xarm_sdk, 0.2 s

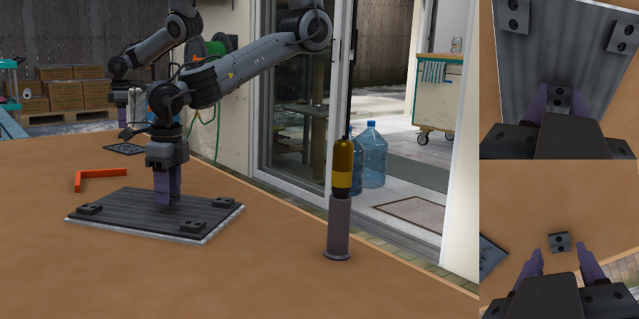R 19 -591 53, 0 1 -100, -46 -89 -1, 56. L 341 189 49, -1 0 -100, 90 45 0, 38. Base. Camera 905 1049 400, -64 -72 -26, -75 66 1
right.set_servo_cartesian([19.3, -590.7, 53.3, -179.6, 0.2, -27.7])
right.set_gripper_position(503)
left.set_servo_cartesian([340.8, 188.5, 48.8, -179.8, -0.2, 116.5])
left.set_gripper_position(340)
base.move(0.0, 0.0, 0.0)

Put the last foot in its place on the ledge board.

right.set_servo_cartesian([18.5, -592.1, 38.1, -179.7, 0.3, -27.7])
left.set_servo_cartesian([346.3, 176.5, 43.5, -179.7, -0.2, 116.5])
left.set_gripper_position(0)
base.move(0.0, 0.1, 0.0)
